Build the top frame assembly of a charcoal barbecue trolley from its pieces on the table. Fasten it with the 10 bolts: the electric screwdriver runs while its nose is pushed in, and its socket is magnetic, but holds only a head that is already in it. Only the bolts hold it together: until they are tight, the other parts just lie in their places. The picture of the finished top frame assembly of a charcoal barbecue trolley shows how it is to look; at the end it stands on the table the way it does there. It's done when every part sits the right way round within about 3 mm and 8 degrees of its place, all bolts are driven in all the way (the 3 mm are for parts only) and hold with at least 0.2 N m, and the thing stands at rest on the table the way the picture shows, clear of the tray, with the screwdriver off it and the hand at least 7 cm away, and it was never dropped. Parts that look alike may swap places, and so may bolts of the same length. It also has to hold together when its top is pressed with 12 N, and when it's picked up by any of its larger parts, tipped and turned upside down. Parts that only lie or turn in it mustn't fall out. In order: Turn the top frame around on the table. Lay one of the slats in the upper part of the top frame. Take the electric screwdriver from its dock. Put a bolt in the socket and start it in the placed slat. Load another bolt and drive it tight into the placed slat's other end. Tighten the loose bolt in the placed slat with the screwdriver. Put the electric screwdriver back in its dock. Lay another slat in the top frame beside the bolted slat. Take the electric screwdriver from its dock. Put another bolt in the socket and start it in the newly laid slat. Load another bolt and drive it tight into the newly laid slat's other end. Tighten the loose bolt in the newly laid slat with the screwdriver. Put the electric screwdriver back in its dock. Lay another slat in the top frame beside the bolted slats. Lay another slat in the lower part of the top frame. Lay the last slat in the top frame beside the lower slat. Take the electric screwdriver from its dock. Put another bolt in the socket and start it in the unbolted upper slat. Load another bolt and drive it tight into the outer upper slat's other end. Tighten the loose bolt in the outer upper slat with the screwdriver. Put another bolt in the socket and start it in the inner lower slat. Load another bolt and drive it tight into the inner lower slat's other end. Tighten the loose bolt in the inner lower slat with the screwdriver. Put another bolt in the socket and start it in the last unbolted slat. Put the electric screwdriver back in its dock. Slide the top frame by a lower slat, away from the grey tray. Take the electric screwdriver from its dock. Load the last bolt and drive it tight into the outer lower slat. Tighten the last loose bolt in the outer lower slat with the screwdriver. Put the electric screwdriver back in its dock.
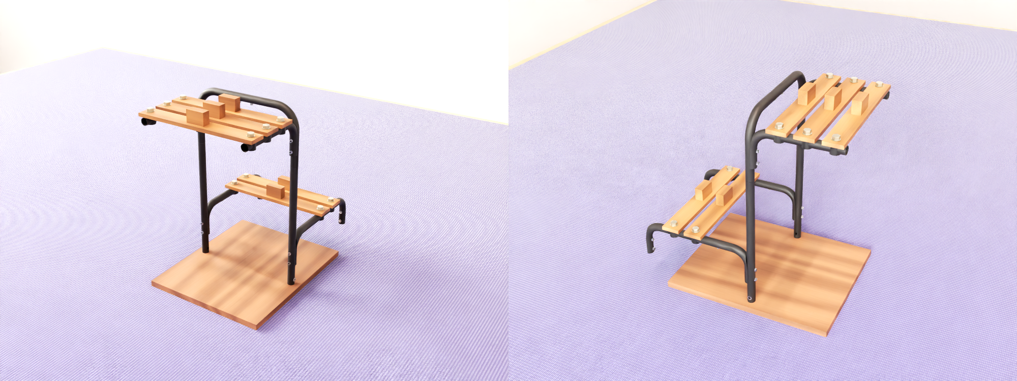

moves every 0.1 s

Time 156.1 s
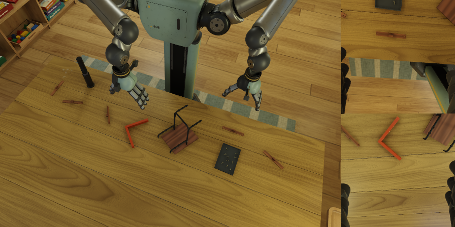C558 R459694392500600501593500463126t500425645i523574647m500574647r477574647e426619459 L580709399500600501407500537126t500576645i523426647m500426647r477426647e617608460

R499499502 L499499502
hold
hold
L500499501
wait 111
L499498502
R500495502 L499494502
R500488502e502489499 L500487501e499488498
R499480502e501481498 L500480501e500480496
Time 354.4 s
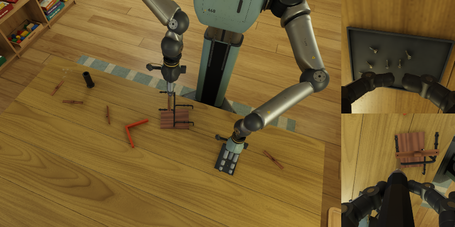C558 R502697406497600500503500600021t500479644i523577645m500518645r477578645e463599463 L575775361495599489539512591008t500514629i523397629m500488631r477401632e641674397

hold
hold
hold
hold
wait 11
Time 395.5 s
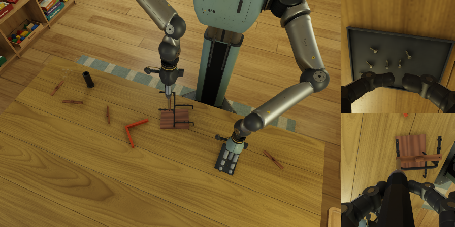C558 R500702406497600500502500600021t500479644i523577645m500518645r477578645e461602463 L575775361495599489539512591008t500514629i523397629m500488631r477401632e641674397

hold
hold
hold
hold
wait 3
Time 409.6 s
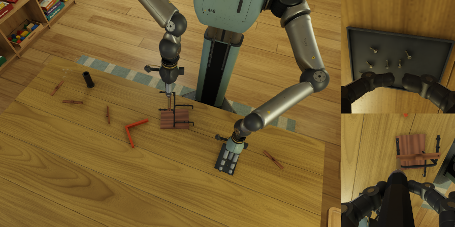C558 R500699405497600500502500600021t500479644i523577645m500518645r477578645e461601463 L575775361495599489539512591008t500514629i523397629m500488631r477401632e641674397

R499504501
R500502501
hold
hold
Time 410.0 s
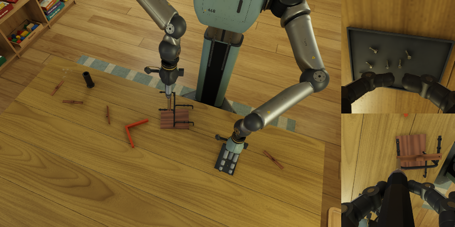C558 R500701405497600500502500600021t500479644i523577645m500518645r477578645e461602462 L575775361495599489539512591008t500514629i523397629m500488631r477401632e641674397

hold
hold
hold
hold
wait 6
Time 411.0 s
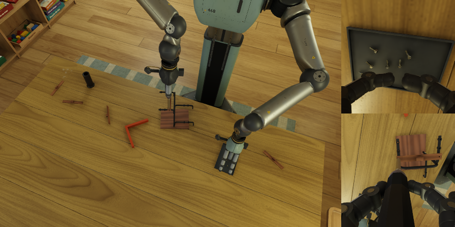C558 R500701405497600500502500600021t500479644i523577645m500518645r477578645e461602462 L575775361495599489539512591008t500514629i523397629m500488631r477401632e641674397

hold
hold
hold
hold
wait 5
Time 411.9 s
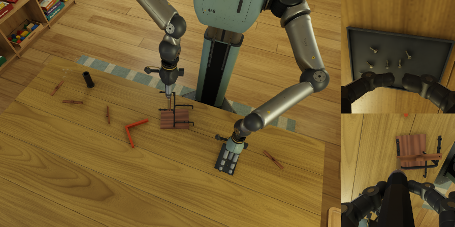C558 R500701405497600500502500600021t500479644i523577645m500518645r477578645e461602462 L575775361495599489539512591008t500514629i523397629m500488631r477401632e641674397

R501499502
R501500502
R500500502
hold
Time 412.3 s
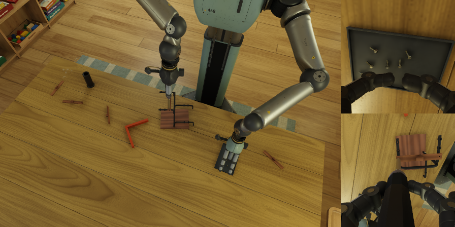C558 R500701405497600500502500600021t500479644i523577645m500518645r477578645e461602462 L575775361495599489539512591008t500514629i523397629m500488631r477401632e641674397

R500500501
R500501501
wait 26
R500498502
R500497502
